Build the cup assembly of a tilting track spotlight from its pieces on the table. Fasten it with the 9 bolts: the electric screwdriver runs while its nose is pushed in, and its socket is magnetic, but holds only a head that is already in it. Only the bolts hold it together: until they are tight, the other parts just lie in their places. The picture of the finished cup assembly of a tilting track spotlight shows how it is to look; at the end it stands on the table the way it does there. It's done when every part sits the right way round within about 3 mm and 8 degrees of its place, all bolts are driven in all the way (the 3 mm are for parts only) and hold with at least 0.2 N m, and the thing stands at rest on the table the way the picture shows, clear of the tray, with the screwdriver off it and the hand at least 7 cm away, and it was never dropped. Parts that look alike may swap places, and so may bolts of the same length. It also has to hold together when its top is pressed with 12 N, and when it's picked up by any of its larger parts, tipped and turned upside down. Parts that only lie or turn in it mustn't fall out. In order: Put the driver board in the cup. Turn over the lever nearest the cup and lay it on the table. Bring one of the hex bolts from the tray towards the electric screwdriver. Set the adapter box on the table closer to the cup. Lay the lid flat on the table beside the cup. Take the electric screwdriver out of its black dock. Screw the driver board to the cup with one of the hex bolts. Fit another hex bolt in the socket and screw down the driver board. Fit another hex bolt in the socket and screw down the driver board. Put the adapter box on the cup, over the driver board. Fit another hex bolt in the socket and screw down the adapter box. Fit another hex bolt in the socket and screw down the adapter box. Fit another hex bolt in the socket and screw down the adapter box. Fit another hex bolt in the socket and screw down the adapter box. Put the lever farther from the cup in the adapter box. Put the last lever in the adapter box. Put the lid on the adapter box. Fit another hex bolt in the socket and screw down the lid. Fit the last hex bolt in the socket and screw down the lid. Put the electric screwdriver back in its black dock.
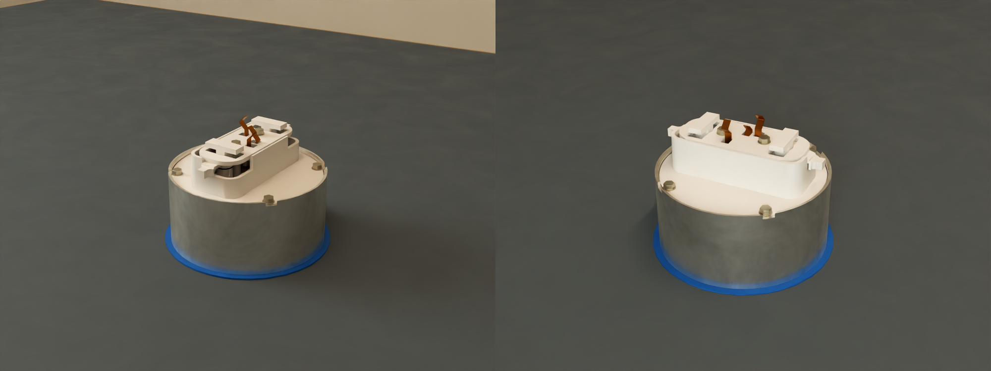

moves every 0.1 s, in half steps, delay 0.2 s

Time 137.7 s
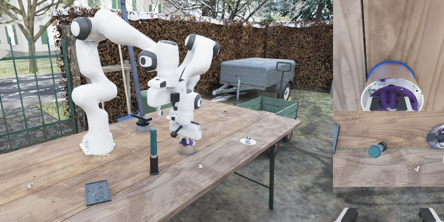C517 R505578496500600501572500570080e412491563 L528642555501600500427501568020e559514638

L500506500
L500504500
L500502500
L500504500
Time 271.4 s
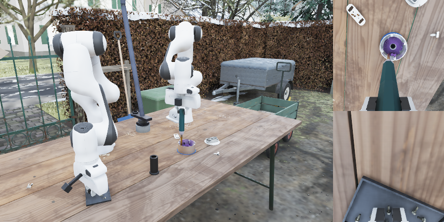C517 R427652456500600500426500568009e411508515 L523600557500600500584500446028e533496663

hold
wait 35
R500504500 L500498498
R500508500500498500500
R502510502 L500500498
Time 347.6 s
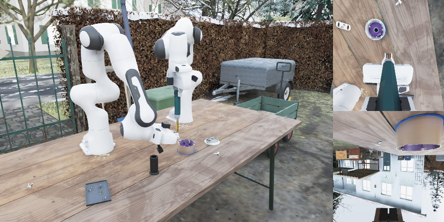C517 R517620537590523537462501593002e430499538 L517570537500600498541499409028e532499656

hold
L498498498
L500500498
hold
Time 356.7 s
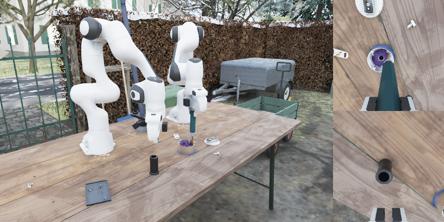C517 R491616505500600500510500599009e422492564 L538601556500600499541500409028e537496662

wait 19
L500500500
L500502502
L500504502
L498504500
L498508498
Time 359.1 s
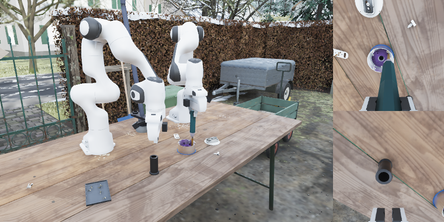C517 R491616505500600500510500599009e422492564 L538602556500600499541499409028e536496662

L498510500
L500508500
hold
L500508502
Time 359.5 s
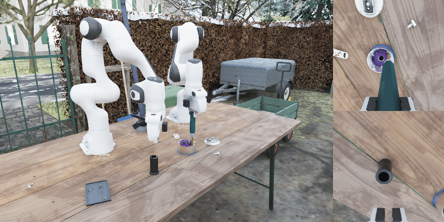C517 R491616505500600500510500599009e422492564 L538602556500600500541500409028e536496662

hold
L500508502
L502508500
L502510500
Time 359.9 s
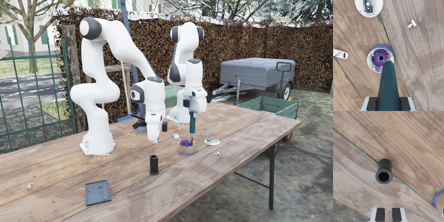C517 R491616505500600500510500599009e422492564 L538602556500600499541499409028e536496662

hold
L500508502
hold
L500508502
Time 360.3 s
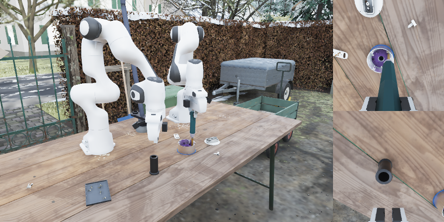C517 R491616505500600500510500599009e422492564 L538603556500600500541500409028e537496661

L500510502
hold
L500508502
hold
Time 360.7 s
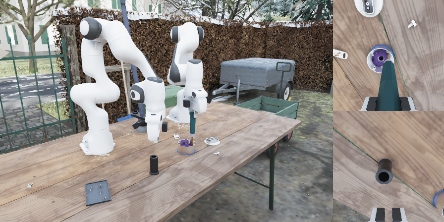C517 R491616505500600500510500599009e422492564 L538603556500600499541499409028e537496662

hold
hold
hold
L500510502
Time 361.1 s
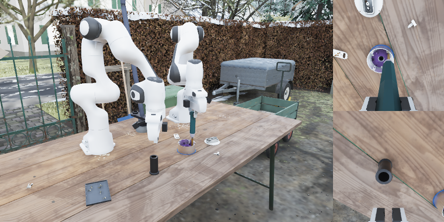C517 R491616505500600500510500599009e422492564 L538603556500600499541499409028e537496662

hold
hold
hold
L500510500
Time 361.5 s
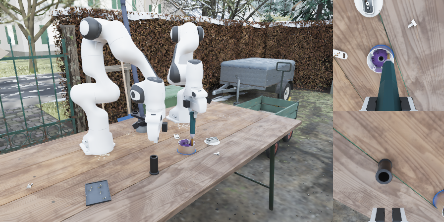C517 R491616505500600500510500599009e422492564 L538603556500600499541499409028e537496662

L498510500
hold
hold
hold
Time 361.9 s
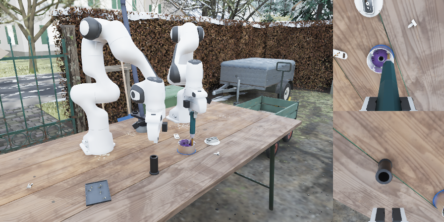C517 R491616505500600500510500599009e422492564 L538603556500600500541500409028e537496661

hold
hold
hold
hold
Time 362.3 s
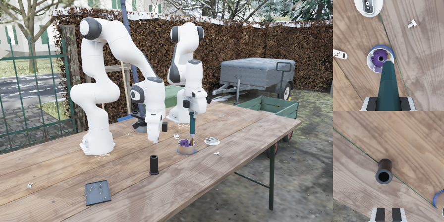C517 R491616505500600500510500599009e422492564 L538603556500600500541499409028e537496661

hold
hold
hold
L500506502
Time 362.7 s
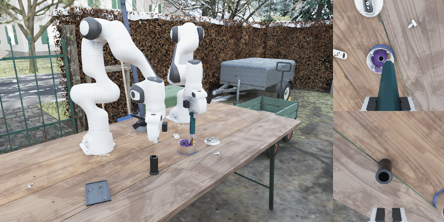C517 R491616505500600500510500599009e422492564 L538603556500600499542499409028e537496661

L500502502
L500500500
L500500500
hold
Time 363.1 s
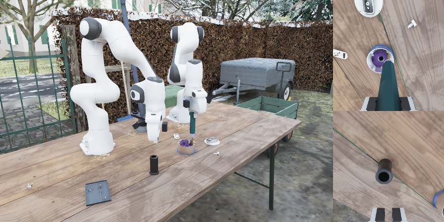C517 R491616505500600500510500599009e421492564 L538603556500600499541499409028e537496662

hold
L500504500
L498508500
hold
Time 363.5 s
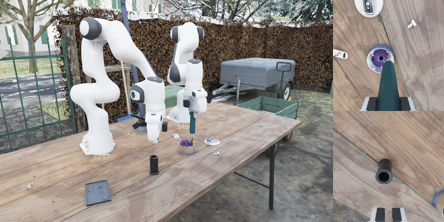C517 R491616505500600500510500599009e422492564 L538603556500600499541500409028e537496662

L500508500
L500508500
hold
L498508500
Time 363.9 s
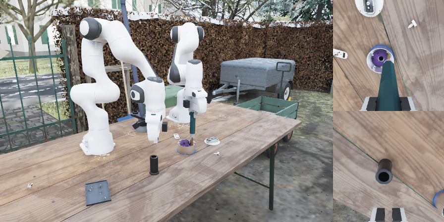C517 R491616505500600500510500599009e422492564 L538603556500600500542500409028e537496661

hold
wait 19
L498508502500496500500
L498506502500492500500
L500500502
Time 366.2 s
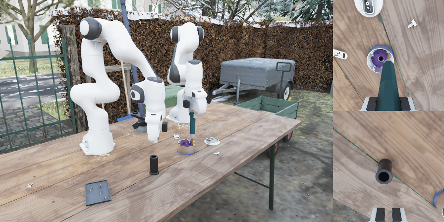C517 R491616505500600500510500599009e421492564 L538603556500600500541500409028e536496661

L502496502
L502494502500500502500
L500490500
L500484498
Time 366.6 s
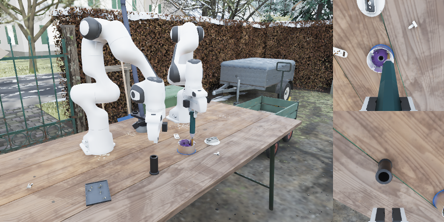C517 R491616505500600500510500599009e421492564 L538602556500600499544499410028e536496662

L498482498
hold
hold
hold
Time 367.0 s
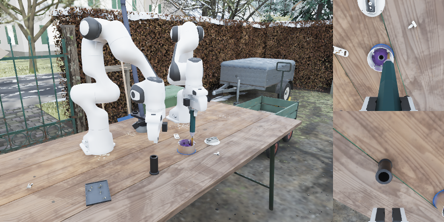C517 R491616505500600500510500599009e421492564 L538600556500600500544500410028e536496663

L500498500
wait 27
R502502502500500500537 L500496500
R512504507 L498488500
R523506515500498500500 L500476500
R538508526500494500500 L508464502
R554512537500492500500 L522458507
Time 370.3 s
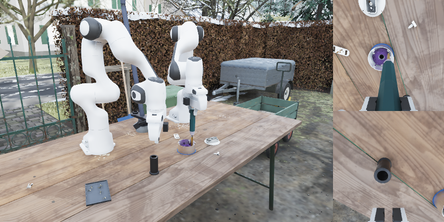C517 R494617506500600500510500600025e422493563 L538598556500600500544500410028e536495664

R569516548500490500500 L541456515
R577520557500490500500 L559460524
R580520563500488500500 L576468533
R580520563500488498500e528522428 L584476541
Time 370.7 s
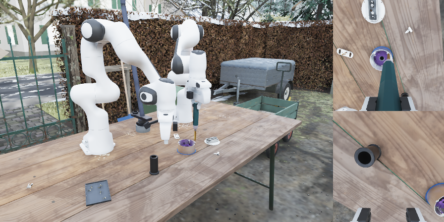C517 R507620516500600500503500600046e426494553 L546589559500600499544500410028e537494670

R580520565502488498500 L589480548
R580522565502488498500 L587480551e515494543
R576520567500486500500 L587482553
R572518563500486500500 L583482553
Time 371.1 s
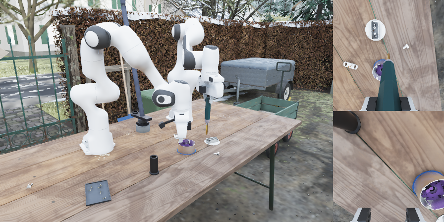C517 R525625531500600500494500600046e434500539 L565585569499600499544500410028e540492679

R572516563502486498500 L581484557
R572516565502488498500 L578484561
R570518572500488498500 L574484569
R567520576500486498500 L570482572
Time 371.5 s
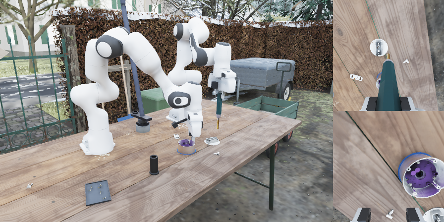C517 R540629544499600501485499599046e446508534 L582582582499600499544500410028e541491688

R565520578500486498500 L567482576
R565520576500486500500 L565482576
R561522580500486500500 L563482576
R559524582500486498500e555550517 L561484576
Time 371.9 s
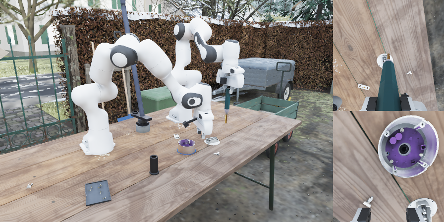C517 R554633561499600501475499597046e459517535 L597578598500600499544500410028e541492698

R559526582498486498500 L561486578
R557528580498486498500 L557484578
R549530575500486498500 L551482575
R538532560500488498500 L544482571
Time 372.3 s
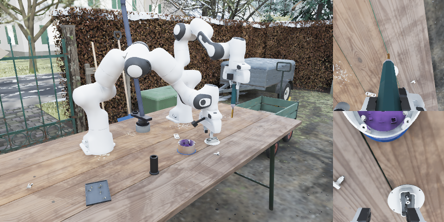C517 R567639579499600500465499594046e472529541 L610575615499600499544500410028e539493707

R527536544500492498500 L537486558
R518536529500494498500 L525492544
R509532513 L515496523
R502522504
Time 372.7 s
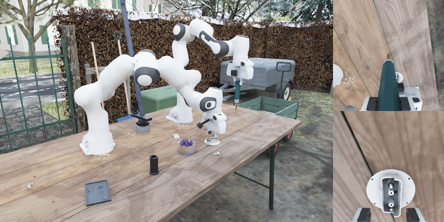C517 R573647589499600500458499591046e479538546 L617573628499600499544500410028e537494713

R500512500
hold
hold
hold
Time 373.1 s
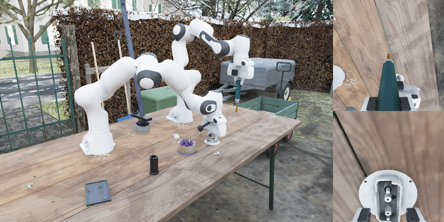C517 R573650590499600500458500591046e480540547 L618573629500600500544500410028e537495713

L500498500
hold
hold
hold
R500500502
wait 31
R498504500
R498508498
R498514498
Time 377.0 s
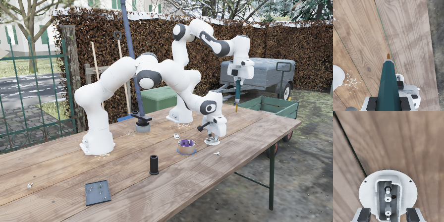C517 R573650590499600500458500591046e480540547 L618573629500600500544500410028e537495713

R500516500
R500514502
R500510500
hold
